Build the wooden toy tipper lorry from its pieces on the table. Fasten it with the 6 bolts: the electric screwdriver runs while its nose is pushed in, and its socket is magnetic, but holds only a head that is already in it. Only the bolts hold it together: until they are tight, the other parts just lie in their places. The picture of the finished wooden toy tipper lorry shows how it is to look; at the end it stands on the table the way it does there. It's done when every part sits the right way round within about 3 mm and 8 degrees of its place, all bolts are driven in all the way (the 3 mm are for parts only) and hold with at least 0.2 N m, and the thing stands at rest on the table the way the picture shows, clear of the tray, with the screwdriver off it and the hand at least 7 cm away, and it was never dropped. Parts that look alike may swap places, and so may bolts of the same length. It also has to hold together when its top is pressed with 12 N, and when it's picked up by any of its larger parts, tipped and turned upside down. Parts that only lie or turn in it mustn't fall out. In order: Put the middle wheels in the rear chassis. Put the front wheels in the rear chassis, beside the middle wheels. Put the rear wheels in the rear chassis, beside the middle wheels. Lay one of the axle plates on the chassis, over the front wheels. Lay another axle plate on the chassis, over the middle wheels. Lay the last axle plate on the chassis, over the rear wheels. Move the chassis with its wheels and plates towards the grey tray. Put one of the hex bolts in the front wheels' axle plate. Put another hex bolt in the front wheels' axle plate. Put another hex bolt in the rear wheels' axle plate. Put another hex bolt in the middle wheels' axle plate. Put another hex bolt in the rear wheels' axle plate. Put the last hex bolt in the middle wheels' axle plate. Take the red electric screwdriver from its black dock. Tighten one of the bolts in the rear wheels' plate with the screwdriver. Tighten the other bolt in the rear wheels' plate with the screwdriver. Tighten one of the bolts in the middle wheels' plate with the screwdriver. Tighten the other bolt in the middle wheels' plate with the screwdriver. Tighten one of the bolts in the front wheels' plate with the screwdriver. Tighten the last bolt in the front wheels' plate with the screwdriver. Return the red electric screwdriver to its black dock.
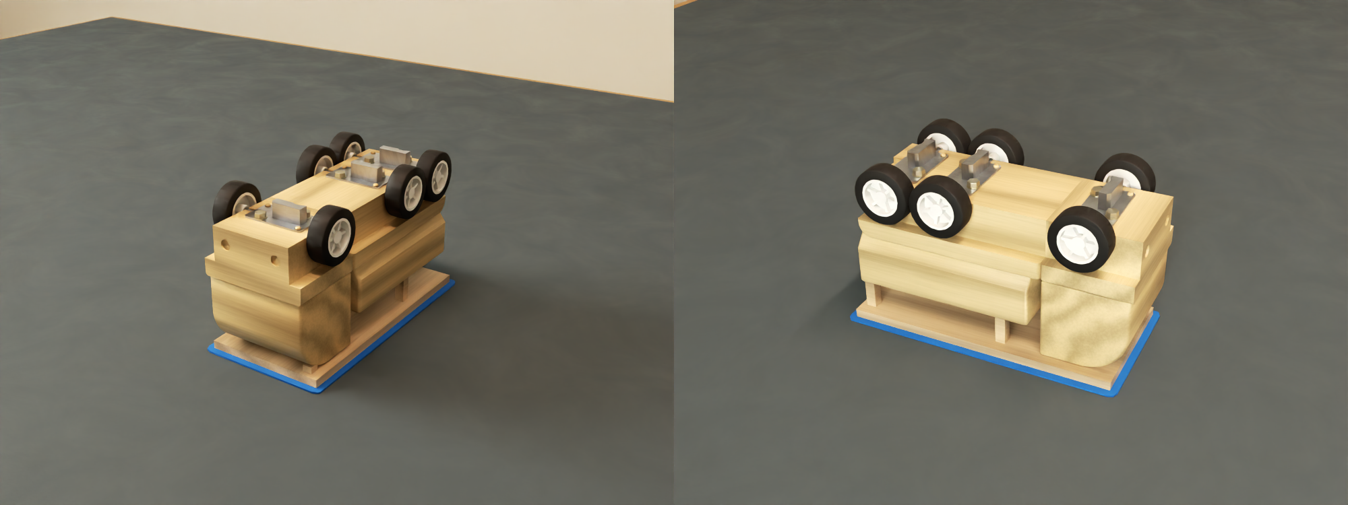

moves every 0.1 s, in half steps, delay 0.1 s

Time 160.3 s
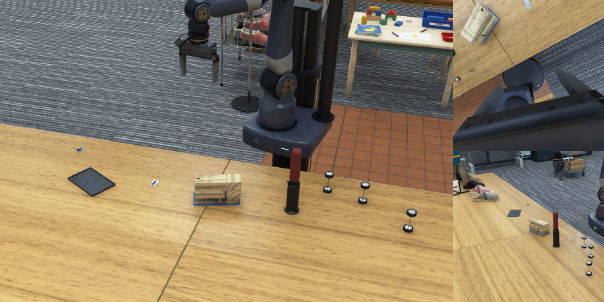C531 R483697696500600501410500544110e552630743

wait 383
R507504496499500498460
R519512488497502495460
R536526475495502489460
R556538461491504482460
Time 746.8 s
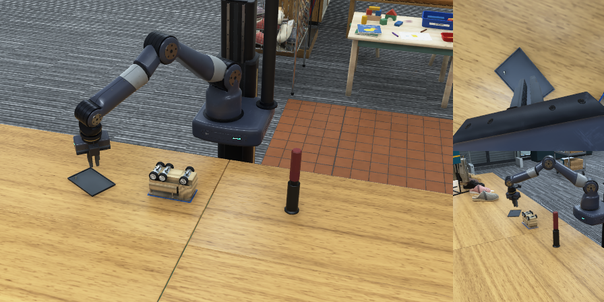C531 R391762658493598521593500536010e449673704

R428528519474522495500
R455530511483514496500
R481528505491506499500
R498516501496502501500
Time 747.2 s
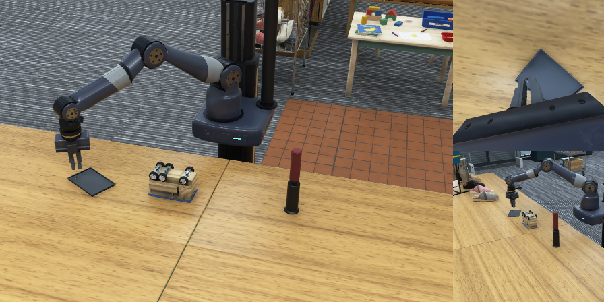C531 R376768661500600502598499520010e438680709

R500504500
hold
hold
hold
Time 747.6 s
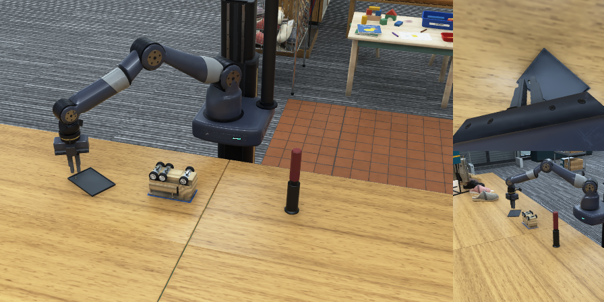C531 R376771661500600501598500520010e438681710

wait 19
R501498502500498500500
R500500500500492500500
R501500497500484500500
R501498497500476500500
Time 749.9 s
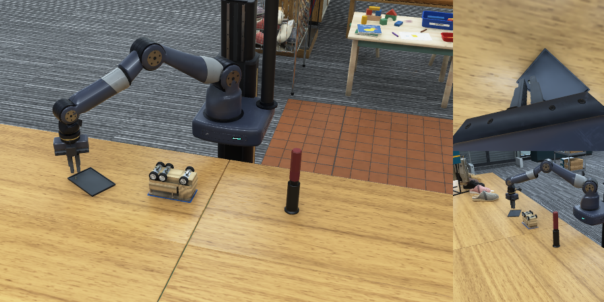C531 R376771661500600501597500524010e438681709

R499496498498470501500
R500498496498468501500
R500502496500468500500
R501508497500474500500
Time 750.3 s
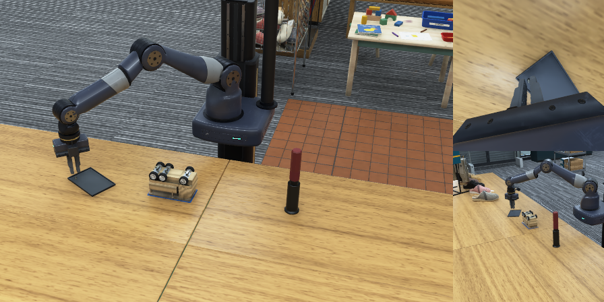C531 R376771660499600500589500545010e438681709

R501514497500480500500
R502520499
R502520499
R500512500
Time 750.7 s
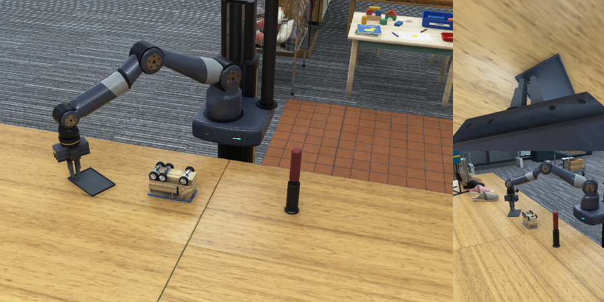C531 R376775659500600501583500555010e437684708

R500506500
R501504502
R501504502
hold
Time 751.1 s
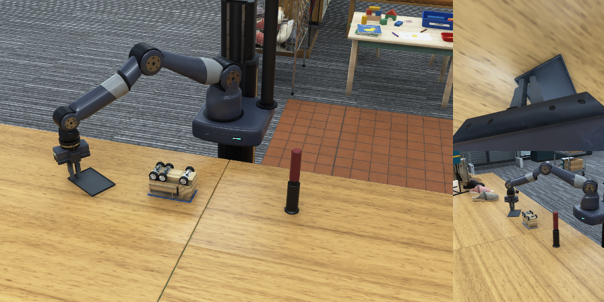C531 R376776659500600501583500555010e437685708

R503500501500500500490
hold
hold
hold
R501500502
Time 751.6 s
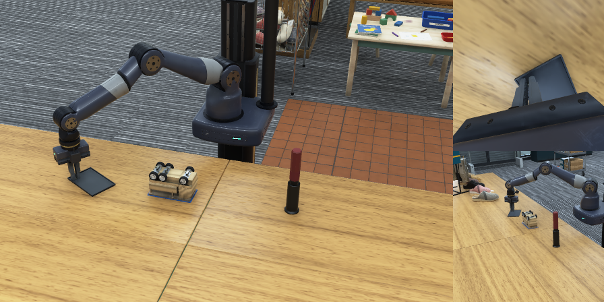C531 R376776659500600500583500555006e437685708

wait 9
R503498501
R502490499
R505482496
R514486492
R521496492
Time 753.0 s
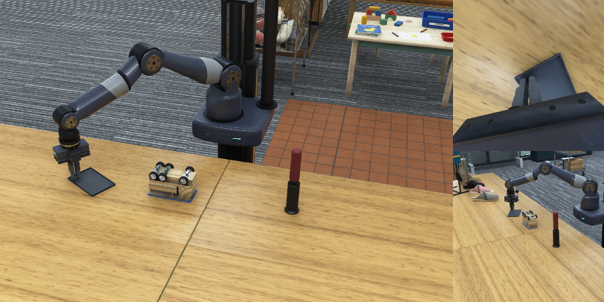C531 R376775658500600501583500555006e437684708

R515506494
R506510498
R503508501
hold
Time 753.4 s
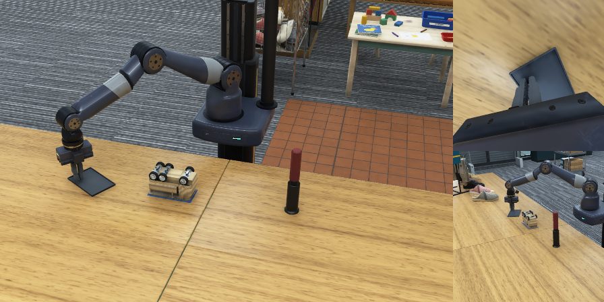C531 R379776657500600501583500555006e438683707

hold
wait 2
R501498502500500500515
R501498502500500500504
hold
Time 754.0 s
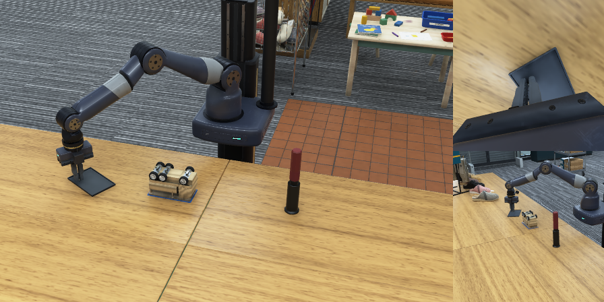C531 R379776657500600501583500555006e438683707

hold
hold
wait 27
R501492502499502498500
R501482502497506499500
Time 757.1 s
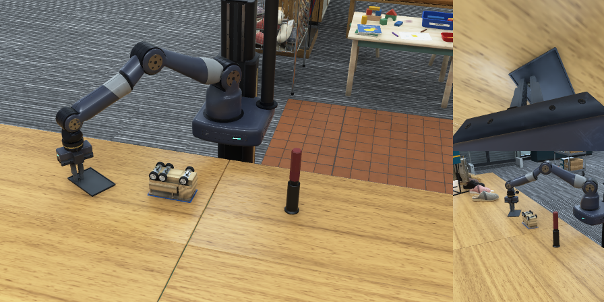C531 R379776657500600501583500555010e438683707

R503478503493518498500
R503480503490532495500
R501484508487540494500
R500488511485542495500
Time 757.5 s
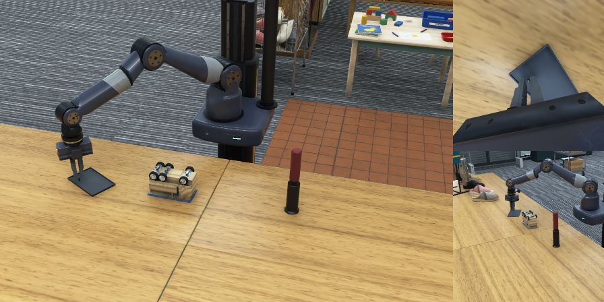C531 R379772657502600495592500539010e438680709

R500492513488536496500
R502494510492524496500
R502496506496512500500
hold
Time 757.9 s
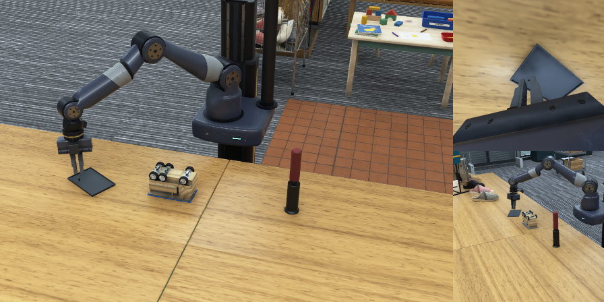C531 R379771659503599486598500517010e438676713

hold
hold
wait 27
R501496497500496500500
R500496496500488500500
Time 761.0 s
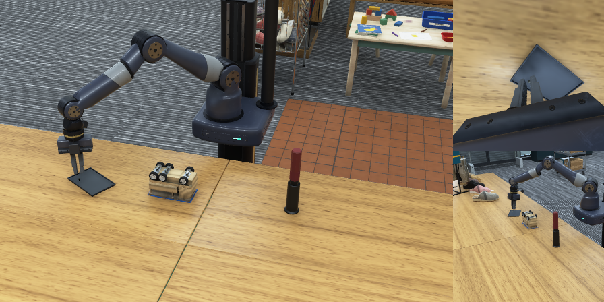C531 R379771660502599486599500517010e439675713

R499500496500480500500
R500506496500474500500
R500514496500480500500
R501522497500490500500
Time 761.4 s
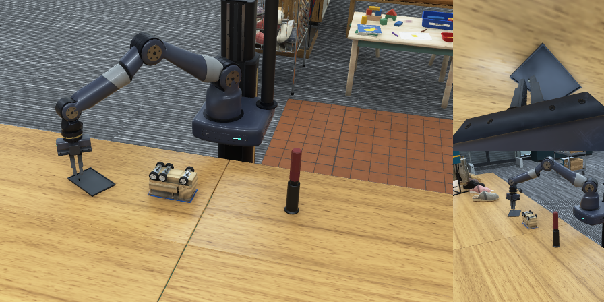C531 R379772658504599487595500532010e438677712

R501520502
R501512502
R501506502
R500504500
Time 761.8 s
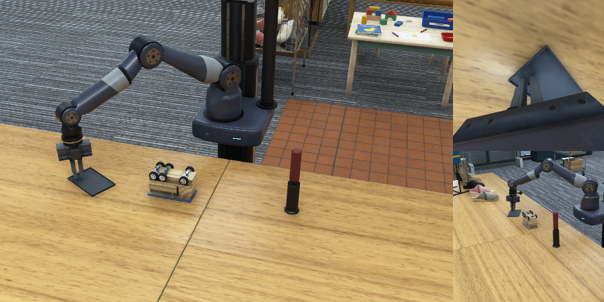C531 R379776658505599487594500534010e436680711

hold
hold
R501500502500500500490
hold
hold
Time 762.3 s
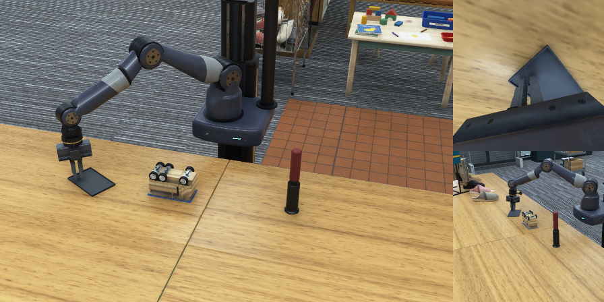C531 R378776658505599487594500534007e436680711

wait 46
R503498501
R504490500497496499500
R508478499497490499500
R520470497497476497500
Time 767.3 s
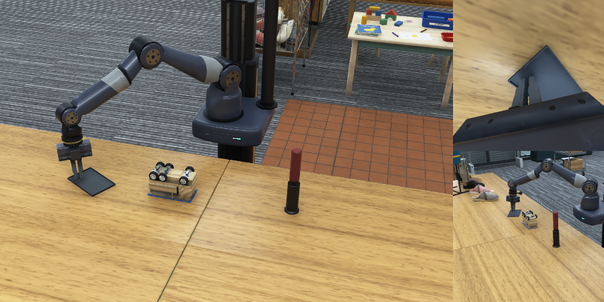C531 R379776658505599487594500535006e436680712

R537472495496460495500
R548472492492446495500
R554472490487434494500
R555474492485428493500
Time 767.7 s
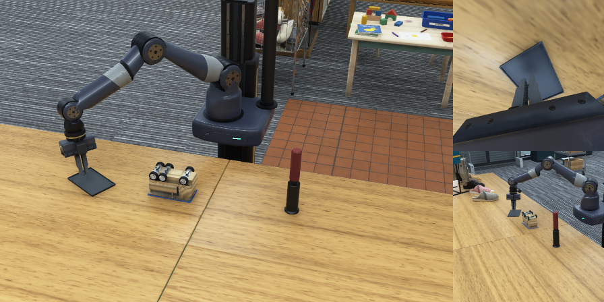C531 R386770657512598485580499560006e439676712

R553476493483426494500
R552478491480428493500
R551478489478428493500
R552478491474428495500
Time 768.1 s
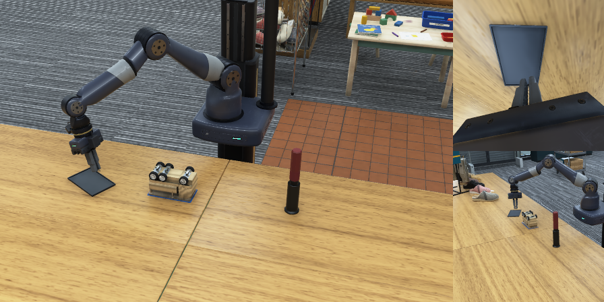C531 R397765654526595483537507593006e442672712

R550480492472430493500
R547480495470432494500
R545480496466432496500
R545480496464432496500
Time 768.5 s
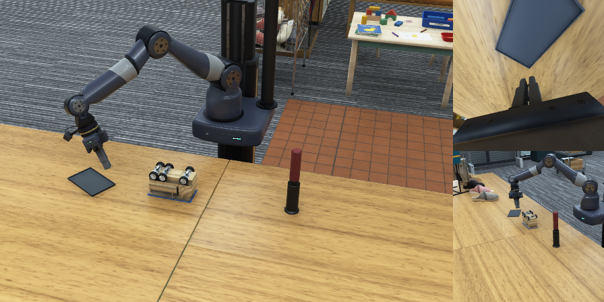C531 R408760652540590481485526595006e443670712

R545480496462434495500
R545482496460436496500
R545484494458438497500
R547482493456438497500
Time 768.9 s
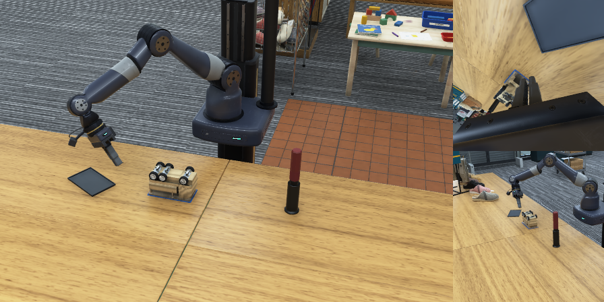C531 R418756651553583480445551566006e445669712

R544482492454442498500
R541482491450442497500
R540482492450444497500
R542480493448446498500
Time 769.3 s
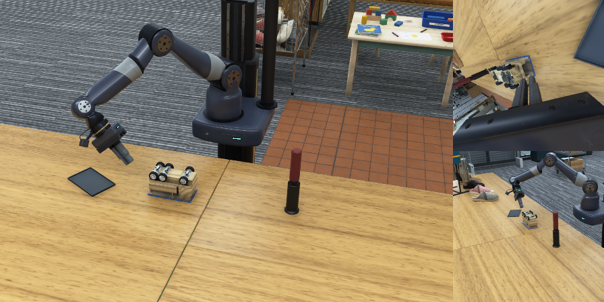C531 R428753649564574479427567513006e446669711

R547480493444446498500
R547480493444450498500
R548480492442452498500
R551480494438454500500
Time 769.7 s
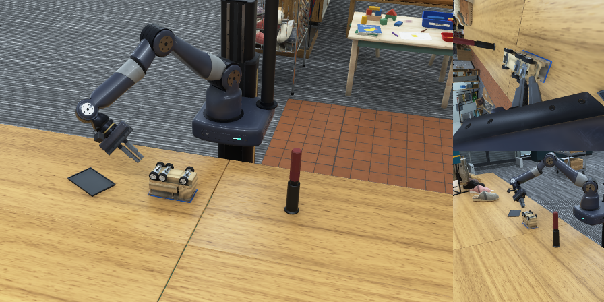C531 R437749647574564478434562457006e447668710

R552480496437456498500
R552480496437458498500
R552484496442462498500
R548494497449470500500
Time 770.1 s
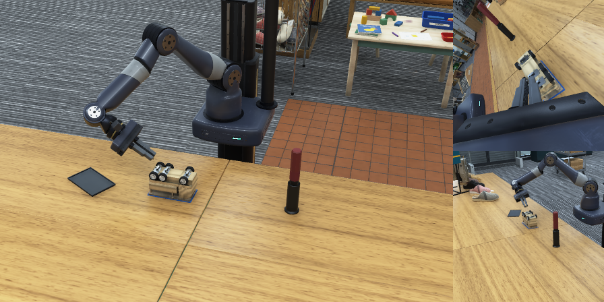C531 R448745646582552477457531415006e450667709

R538506499458478501500
R522514500472486500500
R509520501487492499500
R501514502
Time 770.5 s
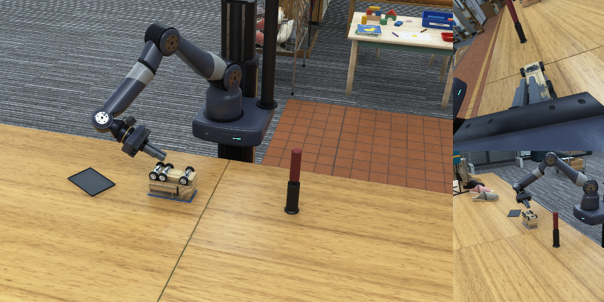C531 R456745645587544477474502404006e451667707

hold
hold
hold
hold
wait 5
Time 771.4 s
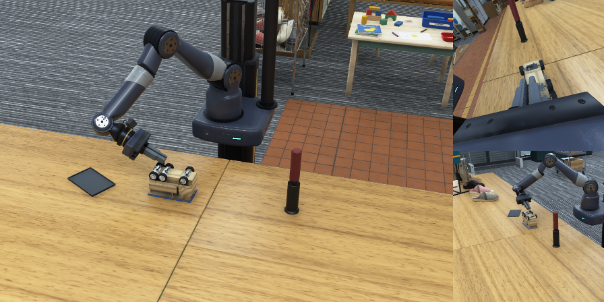C531 R456747645587544478475501403006e451668706

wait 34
R501502502
R503510501
R503518501
R503522501
R501520502
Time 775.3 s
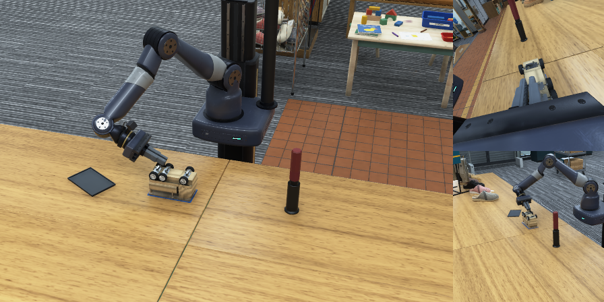C531 R457750645587544478475501403006e450670705

R500512500
R500504500
R501502502
R501502502
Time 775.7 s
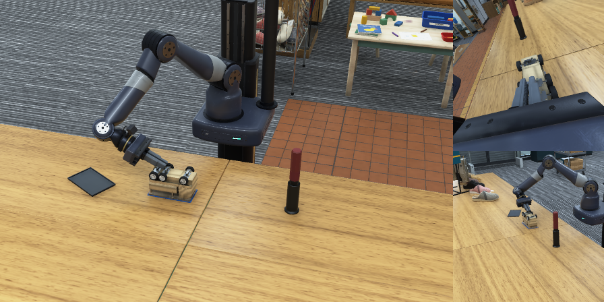C531 R457753645587544478475501403006e449672704

hold
hold
hold
R501500502
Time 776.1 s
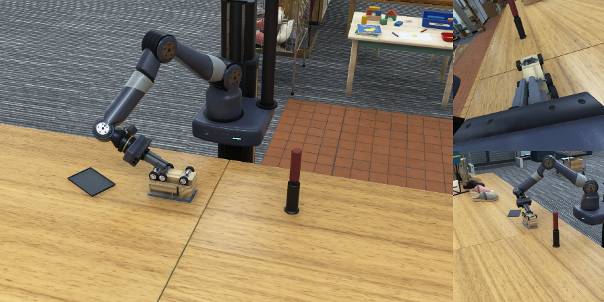C531 R457753645587544478475501403006e449672704

hold
hold
hold
hold
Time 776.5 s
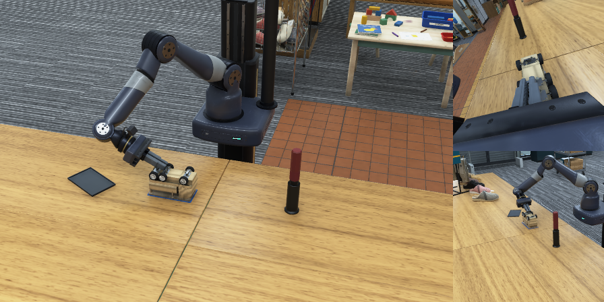C531 R457754645587544478475501403006e449672704

hold
hold
hold
R500502500
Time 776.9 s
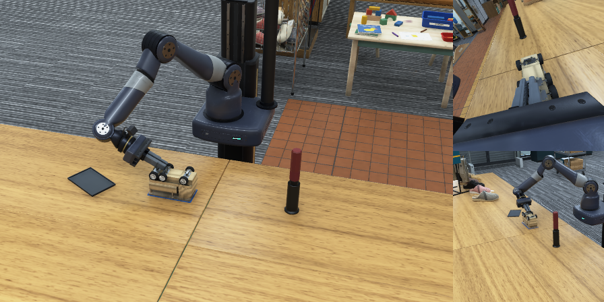C531 R457754645587544478475501403006e449672704

R500504500
R503504501
R503502501
hold
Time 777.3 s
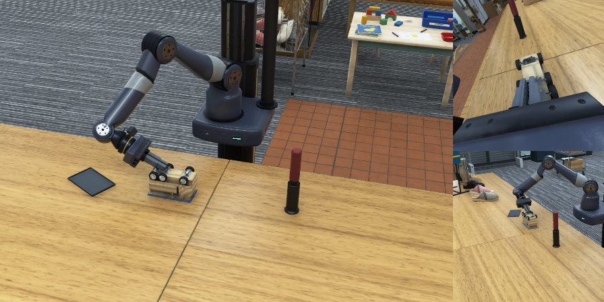C531 R457754645587544478475501403006e449672704

hold
hold
hold
hold
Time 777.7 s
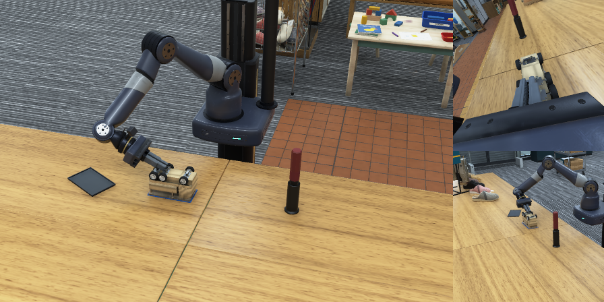C531 R457754645587543478475501403006e449672704

R502502499499500503514
R502502499499500503504
R501500502500500500500
hold
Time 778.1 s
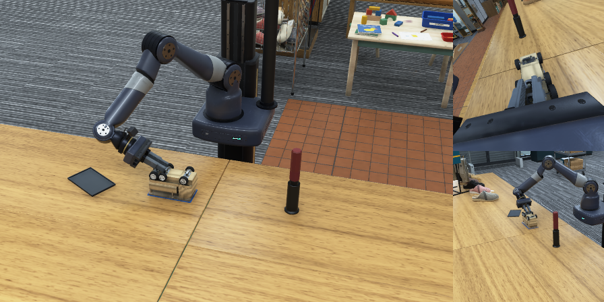C531 R457755644587544478475500403016e449672704

R501498502
hold
hold
hold
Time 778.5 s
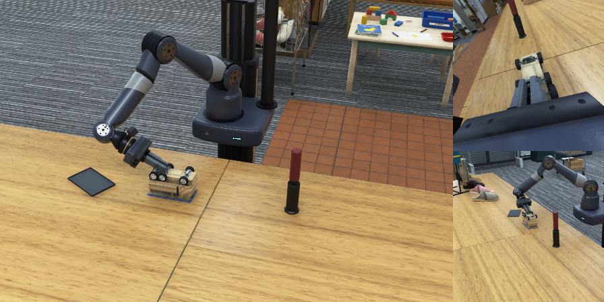C531 R457755645587544478475501403010e449672704

hold
hold
hold
hold
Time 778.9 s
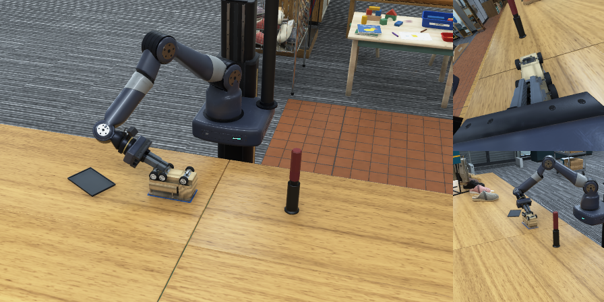C531 R457755645587544478475501403010e449672704

hold
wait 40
R498498501
R496496501
R496492501
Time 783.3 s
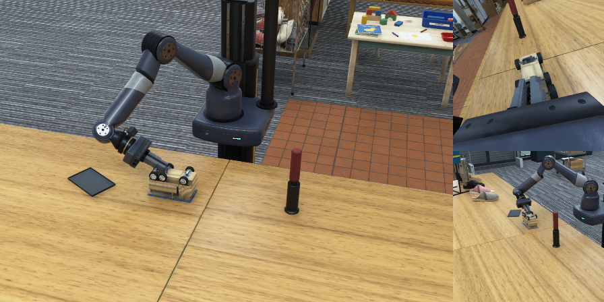C531 R456754644587544478475501403010e449673704

R496488501
R498484501
R498482501
R502476499
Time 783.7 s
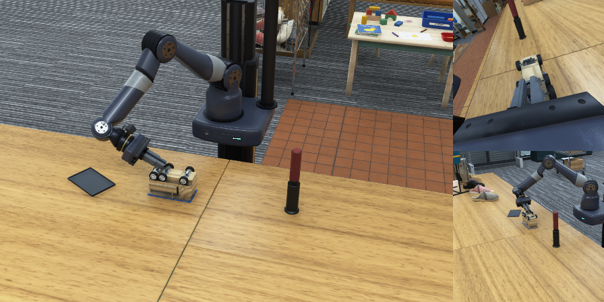C531 R456752644587544478475501403010e449672704

R510470498501500502500
R537466490502502510500
R566466482504502516500
R588466480505502519500
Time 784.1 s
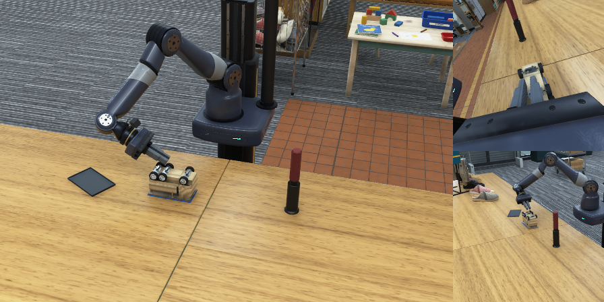C531 R461746642585548477474500403010e453666706

R594468482507502523540
R594468484508502527540
R594468484509504529537
R594466482509504529500
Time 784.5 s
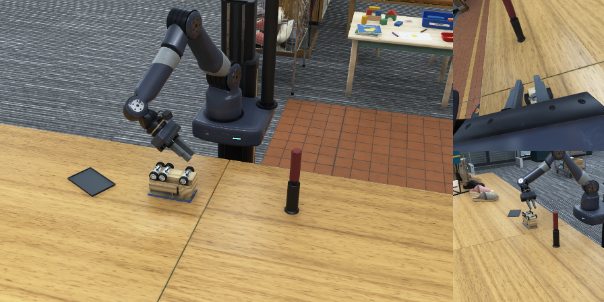C531 R482739638574564479472501404029e470653709

R589468481509502529500
R590470479509502531500
R588472478510504533500
R590472477510504533500
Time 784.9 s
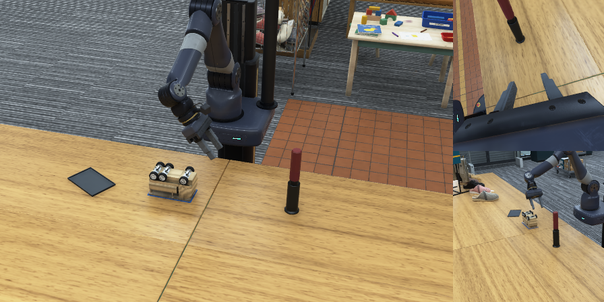C531 R502732633556581483470501405052e487644714

R593472480509504531500
R589470481509504531500
R589466481509504531500
R588464480511504530500
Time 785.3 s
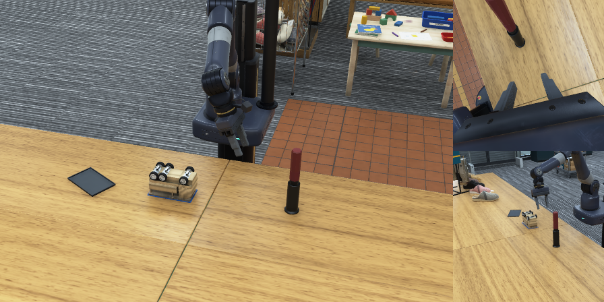C531 R522726628534593489467500406052e500642715

R590464479511504528500
R591468481510504526500
R594470482509502524500
R591474481508502521500
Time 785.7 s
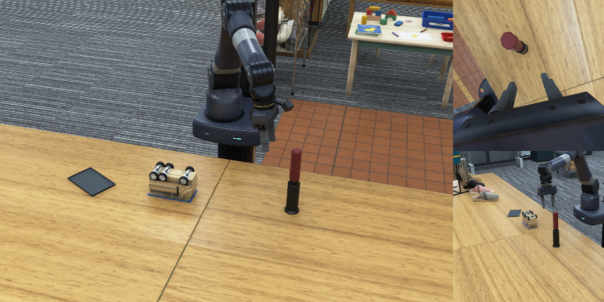C531 R542719623512599496464500407052e513646709

R583476482506502517500
R565488486505502513500
R540502492505502507500
R516506496
